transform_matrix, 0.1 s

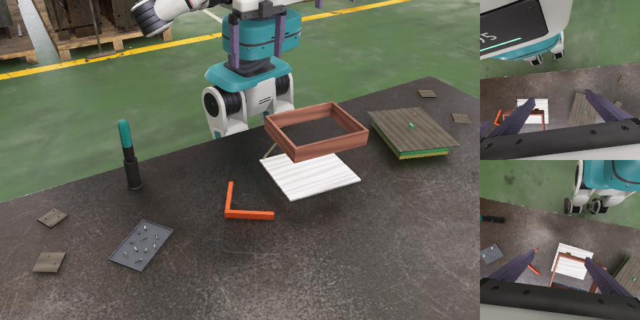R 340 -280 340, 0 0 -100, 13 99 0, 128. L 294 84 419, 0 1 -100, 13 99 1, 128. Base. Camera 1176 -1003 802, -63 50 -59, 62 78 0
right matrix: -0.991 0.131 0.000 0.340 0.131 0.991 -0.002 -0.280 0.000 -0.001 -1.000 0.340; gripper: 0.128
left matrix: -0.991 0.132 -0.004 0.294 0.132 0.991 0.008 0.084 0.005 0.008 -1.000 0.419; gripper: 0.128
base: 0.000 0.000 0.000

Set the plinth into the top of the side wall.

right matrix: -0.991 0.137 0.002 0.339 0.137 0.991 0.000 -0.281 -0.002 0.000 -1.000 0.340
left matrix: -0.991 0.132 -0.002 0.294 0.132 0.991 0.007 0.083 0.003 0.006 -1.000 0.419
base: 0.000 0.000 -0.121
